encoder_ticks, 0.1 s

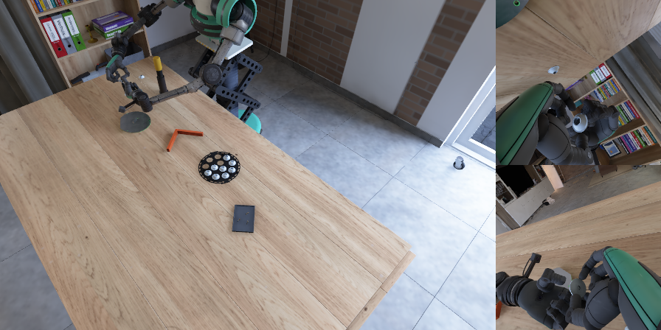R joints 43 45 -46 100 70 -32 58, 570 -56 889, 0 86 -51, 100 -5 -8, 14, tips 17 26 107, 17 67 107, 6 44 65, -10 42 58, -22 41 52. L joints 50 9 -34 49 115 -76 87, 568 -61 894, -5 -84 53, 9 53 84, 25, tips 16 -19 107, 16 -74 108, 6 -43 74, -10 -40 66, -21 -39 59. Torso joints 229. Base. Camera 1014 1315 1774, -45 -48 -75, -74 67 1
2533,2562,1526,3189,2839,1679,2703,14,17,26,107,17,67,107,6,44,65,-10,42,58,-22,41,52,2614,2151,1657,2609,3359,1182,3039,25,16,-19,107,16,-74,108,6,-43,74,-10,-40,66,-21,-39,59,229,0,0,2048

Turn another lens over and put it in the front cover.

2533,2562,1526,3189,2840,1679,2703,0,17,30,105,18,63,106,6,44,65,-11,42,57,-21,41,52,2615,2147,1656,2611,3357,1187,3043,17,16,-25,106,17,-69,106,6,-43,71,-10,-40,63,-21,-39,56,229,0,0,2048
